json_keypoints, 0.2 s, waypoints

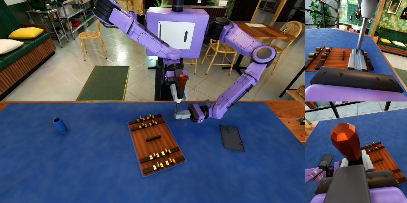R 513 31 233, 83 22 -51, 26 -97 0, 35. L 501 36 105, 25 -97 0, -97 -25 0, 3. Base. Camera 989 -58 634, -74 -5 -68, -9 100 2
{"right": {"points": [413.0, 3.6, 294.7, 505.3, 57.1, 233.4, 519.7, 4.0, 233.4]}, "left": {"points": [470.4, 152.2, 105.1, 489.6, 33.2, 104.7, 511.6, 38.9, 104.7]}, "base": [0.0, 0.0, 0.000]}

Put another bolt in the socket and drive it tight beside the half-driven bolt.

{"right": {"points": [412.9, 3.5, 294.1, 506.6, 52.5, 232.7, 518.6, 8.0, 232.9]}, "left": {"points": [470.6, 152.3, 102.2, 488.5, 33.0, 102.5, 513.1, 39.3, 102.5]}}
